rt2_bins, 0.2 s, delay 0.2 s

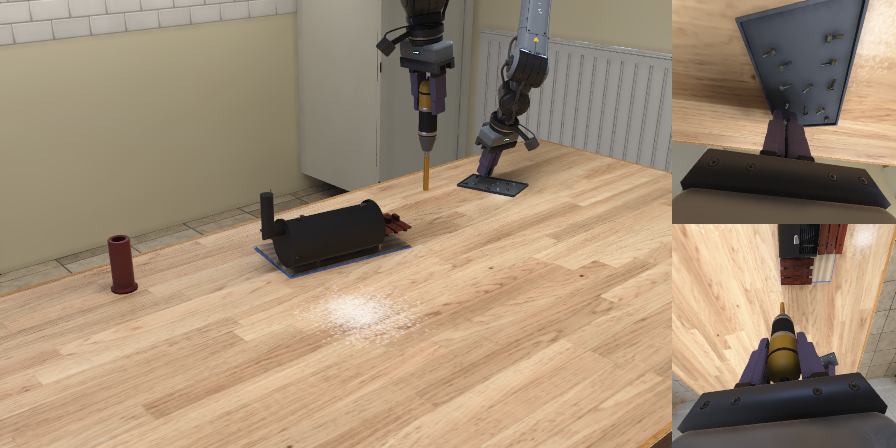R 411 -107 289, 0 13 -99, -100 0 0, 36. L 234 286 30, -35 2 -94, -6 -100 0, 8. Base. Camera 1437 -1178 647, -72 59 -38, 64 77 -1

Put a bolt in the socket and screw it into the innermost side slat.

0 128 128 128 128 128 128 255 128 128 125 128 128 128 231 128 128 128
